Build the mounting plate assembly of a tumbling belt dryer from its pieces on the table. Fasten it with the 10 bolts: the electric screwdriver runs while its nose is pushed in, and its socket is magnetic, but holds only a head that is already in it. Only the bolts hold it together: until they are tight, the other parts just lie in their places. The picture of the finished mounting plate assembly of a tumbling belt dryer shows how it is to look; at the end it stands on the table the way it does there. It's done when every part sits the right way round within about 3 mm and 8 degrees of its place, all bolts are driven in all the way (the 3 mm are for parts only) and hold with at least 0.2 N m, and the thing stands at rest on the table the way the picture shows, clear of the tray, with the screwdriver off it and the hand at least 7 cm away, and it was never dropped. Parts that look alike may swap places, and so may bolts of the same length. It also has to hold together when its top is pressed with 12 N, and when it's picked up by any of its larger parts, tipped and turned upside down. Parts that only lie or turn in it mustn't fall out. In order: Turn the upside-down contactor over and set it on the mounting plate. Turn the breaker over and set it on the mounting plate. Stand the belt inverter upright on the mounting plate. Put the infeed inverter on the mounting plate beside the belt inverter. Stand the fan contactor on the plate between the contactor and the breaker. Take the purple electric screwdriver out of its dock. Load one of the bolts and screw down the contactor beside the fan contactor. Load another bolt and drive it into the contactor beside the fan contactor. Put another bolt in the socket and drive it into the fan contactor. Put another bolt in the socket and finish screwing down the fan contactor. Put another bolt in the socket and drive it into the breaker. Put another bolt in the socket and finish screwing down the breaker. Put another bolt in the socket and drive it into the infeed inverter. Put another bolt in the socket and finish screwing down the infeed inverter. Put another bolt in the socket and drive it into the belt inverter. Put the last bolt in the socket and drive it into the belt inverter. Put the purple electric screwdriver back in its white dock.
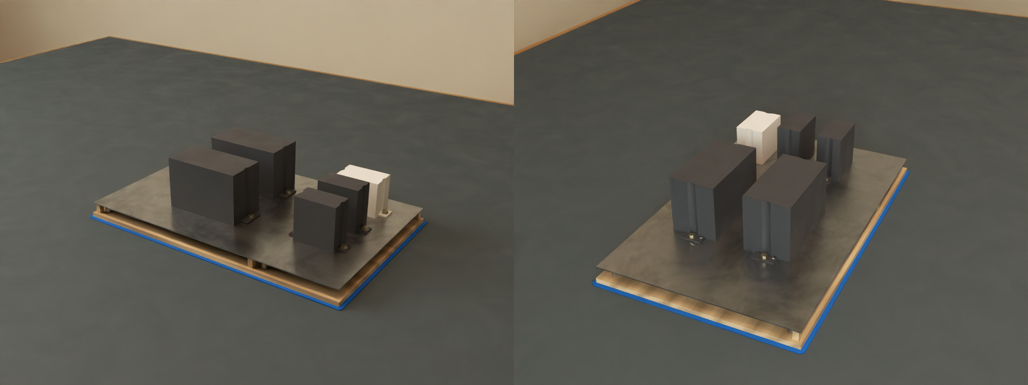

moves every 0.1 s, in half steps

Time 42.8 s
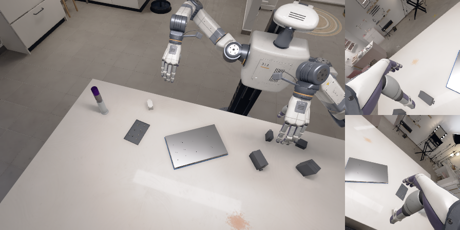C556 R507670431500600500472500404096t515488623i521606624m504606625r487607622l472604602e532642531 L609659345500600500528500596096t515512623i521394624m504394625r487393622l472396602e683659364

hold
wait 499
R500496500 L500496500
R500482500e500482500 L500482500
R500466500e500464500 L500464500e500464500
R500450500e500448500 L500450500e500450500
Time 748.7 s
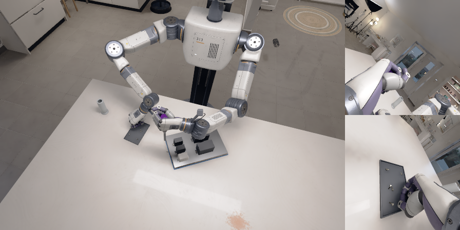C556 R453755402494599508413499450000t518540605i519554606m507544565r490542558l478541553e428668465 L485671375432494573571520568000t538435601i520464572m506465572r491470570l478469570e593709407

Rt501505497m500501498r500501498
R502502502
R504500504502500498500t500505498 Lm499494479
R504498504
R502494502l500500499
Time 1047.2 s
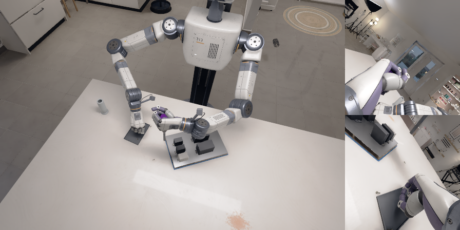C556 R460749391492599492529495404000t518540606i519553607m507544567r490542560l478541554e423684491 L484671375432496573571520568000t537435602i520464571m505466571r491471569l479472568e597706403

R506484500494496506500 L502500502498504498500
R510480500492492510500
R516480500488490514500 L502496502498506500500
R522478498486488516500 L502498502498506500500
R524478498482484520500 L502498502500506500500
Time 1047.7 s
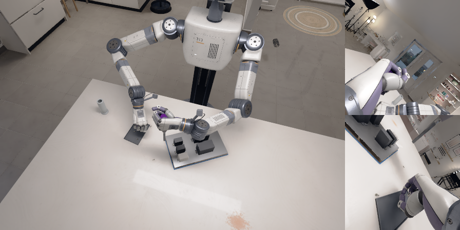C556 R463744391483597483536490407000t518540606i519553607m507544567r490542560l478541554e423684492 L485671375434496575573521565000t537435602i520464571m505466571r491471569l479472568e596705402

R526478498480482522500 L502498502500506498500r499487480
R528482498480482524500 L502498502498506498500
R528482498480482524500 L502498502498506498500
R528482496480482524500 L502500502
R528484496480482524500 L504498502498504500500t497495497
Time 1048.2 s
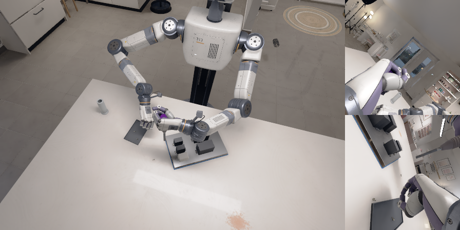C556 R469739389468587463552484416000t518540606i519553607m507544567r490542560l478541554e424686493 L485671376438496578576520561000t537435602i520464571m505466571r492471569l479472568e595704402

R528484496478482524500 L504498502498506500500
R526484498478482522500 L502498502498506500500l498487478
R524484498478482524500 L502498502500506498500
R524484498480482524500e504506500 L502498502500506498500
R526482496480482524500 L502498502498506500500
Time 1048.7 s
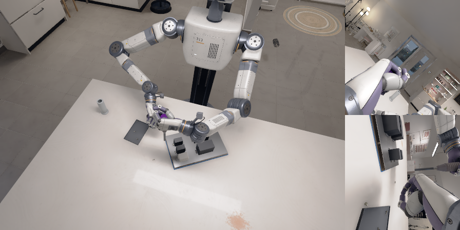C556 R475734387459571442569482429000t518540606i519553607m507544567r490542560l478541554e425689494 L486671376442496581579520558000t536435602i520464571m505466571r492471569l479472568e594703401

R526482496480482524500 L502500502498506500500
R526484496480482524500 L502500502498506498500
R524484496480482524500 L502498502498506498500
R524484496478482524500 L502498502498506500500i502493485r498487480
R524484496478482524500i501497498 L502498502500506500500t498496498
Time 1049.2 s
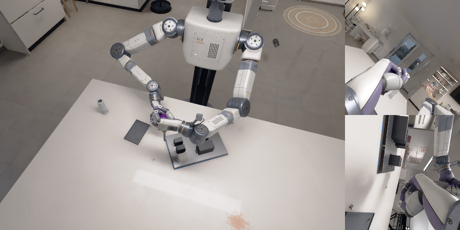C556 R482729386457549424582487444000t518540606i519553607m507544567r490542560l478541554e426692494 L487671377446496584582521553000t536435602i520464571m505466571r491471569l479472568e592701401

R524484494480482522500 L502496502
R524486494480484522500 L502498502498504498500
R522486496480484522500 L504500504498506498500
R518486498482486520500 L502500504498506500500
R514488498486486516500 L500498502498506500500m500492485l498487477
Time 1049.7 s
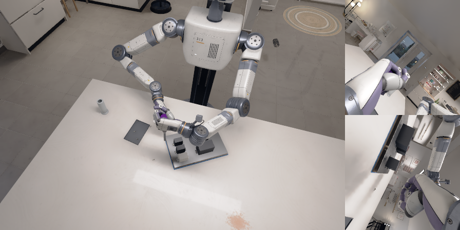C556 R487724384461527412591495458000t518540606i520553607m506544567r490542560l478541554e428696495 L488671377450496587584520550000t537435602i520464571m505466571r491471569l479472568e591700401

R512492498490490514500 L500498502
R508494498492494510500
R506496498494496506500 L502500502500502500500
hold
hold
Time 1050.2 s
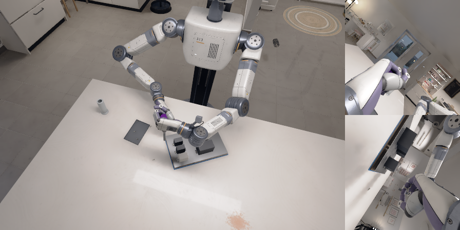C556 R489722383465518408593500464000t518540606i520553607m506544567r490542560l478541554e429697495 L488671378452496588586521547000t537435602i520464571m506466571r491471569l479473568e590700401

L500498500498500498500
hold
Li501493484
hold
hold
hold
hold
hold
Ll499487477
hold
Lt497495497
hold
hold
Lt497495498
hold
hold
hold
hold
hold
hold
hold
hold
Lt497495497
hold
Ll498487477
hold
hold
Lm500492484
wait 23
Li501493485
hold
hold
Lm499492485
hold
hold
hold
hold
hold
R502500498500502500500
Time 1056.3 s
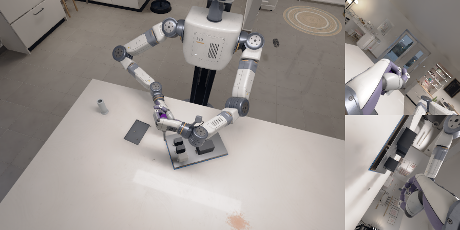C556 R489722383465519408593499464000t518540606i520553607m506544567r490542560l478541554e429697495 L488671377452496588586520547000t537435602i520464571m505466571r491471569l479473568e590699400

R508500492500506500500
R518500482500512500500
R526502472500518502500e525526448 Lm500492484
R534502464500524502500
R541500459500528502500
